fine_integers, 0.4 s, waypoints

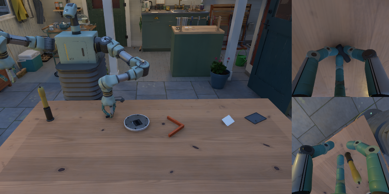R 457 -291 1045, -18 -15 -97, -45 89 -5, 32, tips 0 -24 147, 21 12 147, -21 12 147. L 456 274 776, 0 0 -100, 90 43 0, 12, tips 0 17 147, 10 -8 145, -9 -8 144. Base. Camera 1527 524 1545, -86 -1 -51, -1 100 -1
45719,-29067,104506,6620,-28492,1557,3223,0,-2394,14678,2050,1210,14667,-2121,1245,14705,45598,27419,77565,16724,26572,-40,1176,0,1655,14696,968,-821,14466,-946,-799,14401,0,0,0

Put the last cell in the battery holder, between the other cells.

45697,-29059,104516,6608,-28493,1534,3238,0,-2436,14687,2037,1224,14670,-2088,1210,14723,45676,27518,80907,16962,26436,-59,8,0,887,14381,671,-365,14238,-666,-400,14198,6,3,-1
